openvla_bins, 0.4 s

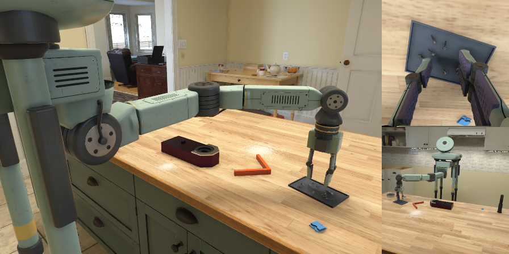R 401 153 818, 1 95 32, 78 19 -60, 40. Base. Camera 1222, -1 -95 -32

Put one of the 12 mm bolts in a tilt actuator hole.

117 132 117 127 114 124 86 128 128 128
